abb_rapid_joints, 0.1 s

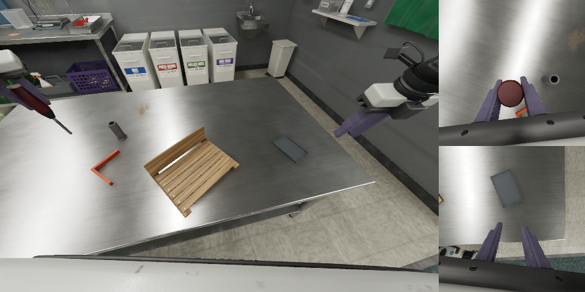R joints 93 72 -80 105 88 -91 29, 475 -381 256, 21 1 -98, 7 -100 0, 40. L joints 85 59 -58 47 61 -89 23, 567 652 276, 27 22 -94, 65 -76 1, 37. Torso joints 375. Base. Head 2 51. Camera 147 3 579, 63 2 -78, 3 -100 0
T_ROB_R: MoveAbsJ [92.6,72.1,-80.5,105.1,87.9,-90.7,28.9], vmax, fine, tool0;
T_ROB_R: g_MoveTo 40.0;
T_ROB_L: MoveAbsJ [85.0,58.8,-58.3,46.9,60.6,-89.0,23.1], vmax, fine, tool0;
T_ROB_L: g_MoveTo 36.6;
Set_torso [375.4];
Set_base [0.0,0.0,0.0];
Set_head [1.7,50.9];

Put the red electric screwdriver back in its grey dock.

T_ROB_R: MoveAbsJ [92.5,73.4,-80.3,105.9,87.9,-90.9,29.0], vmax, fine, tool0;
T_ROB_L: MoveAbsJ [84.7,58.1,-58.2,48.0,60.1,-88.6,24.0], vmax, fine, tool0;
T_ROB_L: g_MoveTo 20.2;
Set_base [0.0,0.0,-6.3];
Set_head [1.8,50.9];
